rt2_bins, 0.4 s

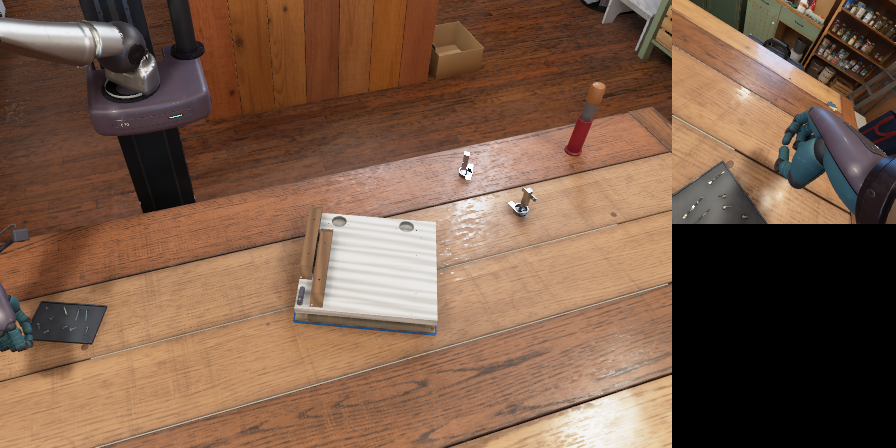R 629 -265 109, 7 22 -97, 99 7 9, 0, tips 18 38 104, 19 55 105, 6 43 71, -10 40 63, -21 39 57. Base. Camera 1367 98 1087, -64 21 -74, 30 95 1

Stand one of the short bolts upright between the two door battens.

0 95 129 115 111 126 185 247 128 129 128 128 128 128 128 128 129 128 128 129 128 128 129 128 128 128
